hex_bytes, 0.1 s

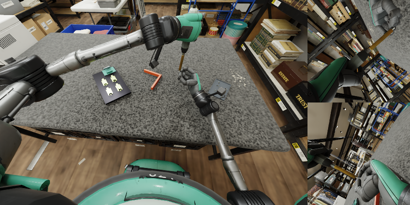R 112 344 406, -89 -26 38, 41 -3 91, 0, tips 17 37 106, 19 57 107, 7 44 66, -10 42 58, -22 41 52. L 125 176 466, 17 8 98, -97 -18 18, 0, tips 35 -64 103, 20 -39 66, 5 -38 67, -9 -33 63, -21 -31 61. Base. Camera 508, -1 83 55, 100 1 0

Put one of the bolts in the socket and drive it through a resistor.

800800800800800800FAA8008008008008008008008008228008008007F48047F2800800800800800800FFF800800800800800800800800800800800800800800800800800800
